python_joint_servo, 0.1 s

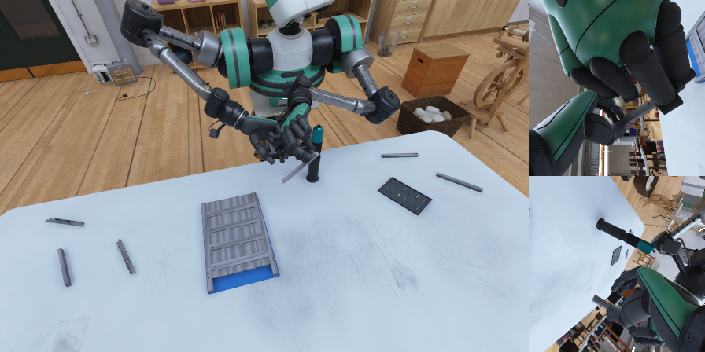R joints -3 124 3 130 4 17 6, 485 -160 234, 86 28 -42, -43 84 -34, 31, tips 15 23 125, 24 70 125, 6 70 125, -10 40 66, -22 39 59. L joints 73 11 -68 111 -5 -80 7, 556 -96 290, 85 28 -46, -45 83 -33, 10, tips 15 -35 125, 24 -60 125, 7 -59 126, -10 -43 56, -22 -42 51. Torso joints 205. Base. Camera 994 -287 694, -69 12 -71, 22 97 -5
right.servo_j([-0.048, 2.165, 0.061, 2.278, 0.066, 0.296, 0.101])
right.gripper.move(0.031)
right.move_thumb(0.015, 0.023, 0.125)
right.move_index(0.024, 0.070, 0.125)
right.move_middle(0.006, 0.070, 0.125)
right.move_ring(-0.010, 0.040, 0.066)
right.move_little(-0.022, 0.039, 0.059)
left.servo_j([1.276, 0.193, -1.193, 1.941, -0.096, -1.393, 0.128])
left.gripper.move(0.010)
left.move_thumb(0.015, -0.035, 0.125)
left.move_index(0.024, -0.060, 0.125)
left.move_middle(0.007, -0.059, 0.126)
left.move_ring(-0.010, -0.043, 0.056)
left.move_little(-0.022, -0.042, 0.051)
torso.move(0.205)
base.move(0.000, 0.000, 0.000)

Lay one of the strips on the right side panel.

right.servo_j([-0.050, 2.164, 0.062, 2.276, 0.064, 0.296, 0.099])
right.move_middle(0.006, 0.070, 0.126)
right.move_little(-0.021, 0.039, 0.059)
left.servo_j([1.278, 0.177, -1.220, 1.946, -0.137, -1.404, 0.130])
left.gripper.move(0.000)
left.move_thumb(0.017, -0.048, 0.121)
left.move_index(0.023, -0.054, 0.123)
left.move_middle(0.006, -0.052, 0.122)
left.move_little(-0.021, -0.041, 0.052)
